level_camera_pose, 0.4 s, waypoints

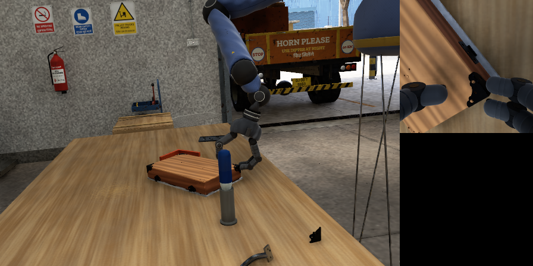R 86 404 1196, -40 92 -3, 92 40 0, 44, tips 0 -34 159, 15 32 160, -15 33 160. Base. Camera 1222, -2 23 97, 100 8 0
R522601549460592497592540500044t500500500i500500500m500500500 B500500500

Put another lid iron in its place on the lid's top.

R520601549460591497591540501044
